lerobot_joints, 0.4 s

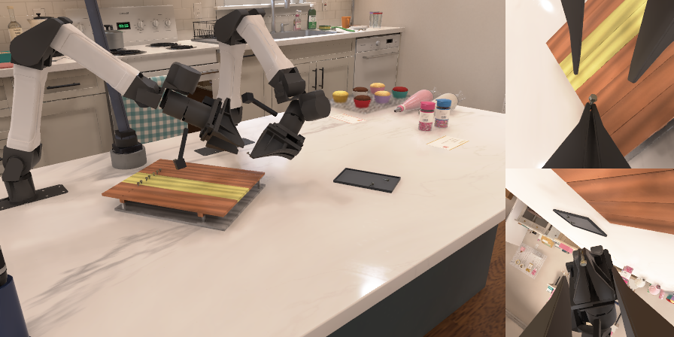R joints 58 17 112 -12 89 -43, 362 137 872, 46 77 -45, -78 11 -61, 40. L joints -6 10 126 23 35 67, 388 170 855, 29 -79 -54, -76 15 -63, 2. Camera 1176 -420 1209, -75 55 -37, 60 80 -3
{"right_j1.pos": 58.3, "right_j2.pos": 17.2, "right_j3.pos": 111.8, "right_j4.pos": -12.5, "right_j5.pos": 89.1, "right_j6.pos": -43.5, "right_grip.pos": 53, "left_j1.pos": -5.9, "left_j2.pos": 9.9, "left_j3.pos": 126.0, "left_j4.pos": 23.1, "left_j5.pos": 35.1, "left_j6.pos": 66.9, "left_grip.pos": 3}

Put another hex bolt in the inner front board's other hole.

{"right_j1.pos": 58.3, "right_j2.pos": 17.2, "right_j3.pos": 111.8, "right_j4.pos": -12.5, "right_j5.pos": 89.1, "right_j6.pos": -43.5, "right_grip.pos": 53, "left_j1.pos": -5.4, "left_j2.pos": 8.1, "left_j3.pos": 129.1, "left_j4.pos": 21.0, "left_j5.pos": 33.0, "left_j6.pos": 70.0, "left_grip.pos": 0}
